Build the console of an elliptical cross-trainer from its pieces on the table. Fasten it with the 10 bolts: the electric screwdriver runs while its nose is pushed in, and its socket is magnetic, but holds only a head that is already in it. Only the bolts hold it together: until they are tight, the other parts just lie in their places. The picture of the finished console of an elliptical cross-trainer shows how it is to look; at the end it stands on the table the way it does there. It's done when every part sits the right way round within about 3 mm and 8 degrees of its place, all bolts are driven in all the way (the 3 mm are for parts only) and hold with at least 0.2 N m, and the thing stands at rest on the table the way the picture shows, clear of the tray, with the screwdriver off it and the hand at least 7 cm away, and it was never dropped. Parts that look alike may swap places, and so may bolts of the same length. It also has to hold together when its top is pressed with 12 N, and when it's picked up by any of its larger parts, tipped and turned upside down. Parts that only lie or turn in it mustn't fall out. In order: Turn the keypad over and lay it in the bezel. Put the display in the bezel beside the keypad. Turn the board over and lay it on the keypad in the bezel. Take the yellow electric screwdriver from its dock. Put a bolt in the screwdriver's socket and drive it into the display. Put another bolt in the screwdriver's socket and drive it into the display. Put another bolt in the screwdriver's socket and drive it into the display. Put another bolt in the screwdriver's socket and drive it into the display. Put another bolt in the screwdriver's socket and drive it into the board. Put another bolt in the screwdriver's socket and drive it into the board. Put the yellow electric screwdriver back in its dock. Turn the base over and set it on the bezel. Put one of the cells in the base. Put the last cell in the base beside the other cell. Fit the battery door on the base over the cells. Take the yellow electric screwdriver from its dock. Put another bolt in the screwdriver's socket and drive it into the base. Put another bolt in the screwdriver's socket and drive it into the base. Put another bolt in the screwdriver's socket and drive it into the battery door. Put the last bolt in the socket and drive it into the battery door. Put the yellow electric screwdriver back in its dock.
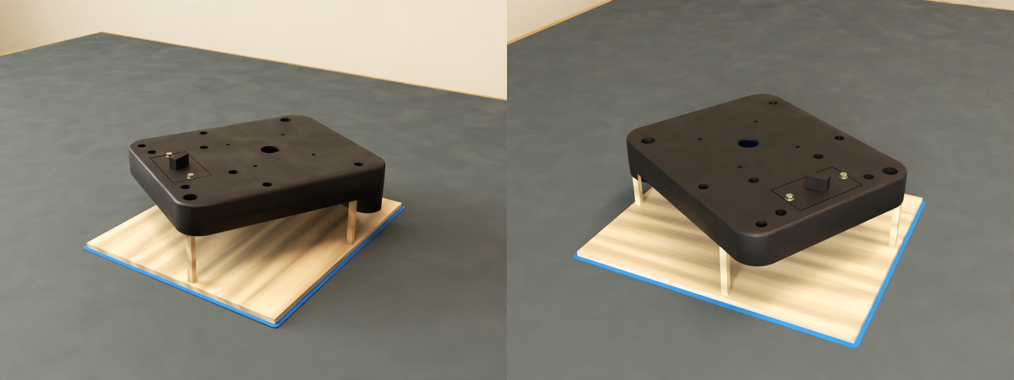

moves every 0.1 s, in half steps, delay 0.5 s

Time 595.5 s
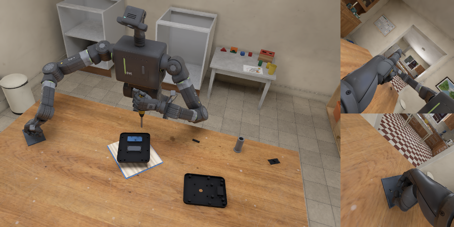C540 R324773510500600501402500519003t518534607i519560608m506543575r490540566l478539559e337710582 L465693521432489573571519568000t566405580i521463571m505466568r489464571l471456573e557750550

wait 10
R500500500e499494498
R499506498
R500508496498500501500
R500510496
R501510497
R501510497
R503508496
R500508496
R501510497
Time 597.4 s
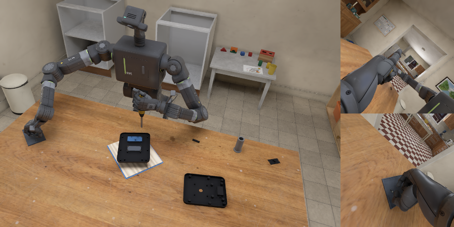C540 R323774510500600500402500519003t518534607i519560608m506543575r490540566l478539559e338710582 L465693521432489573571519568000t566405580i521463571m505466568r489464571l471456573e557750550

R500510500
R501510502
R501510502
R501510502
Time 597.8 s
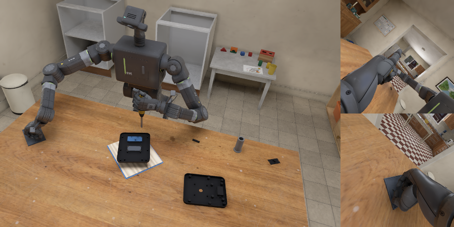C540 R323777509500600500402500519003t518534607i519560608m506543575r490540566l478539559e338711581 L465693521432489573571519568000t566405580i521463571m505466568r489464571l471456573e557750550

R501510502
hold
R501496502
Rt500499500
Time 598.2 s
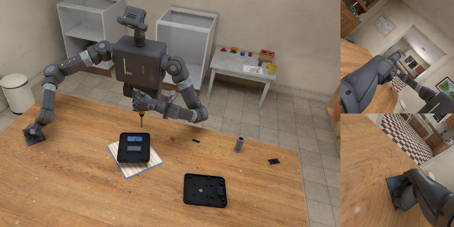C540 R323779508500600500402500519003t518534607i519560608m506543575r490540566l478539559e339712580 L465693521432489573571519568000t566405580i521463571m505466568r489464571l471456573e557750550

hold
hold
hold
hold
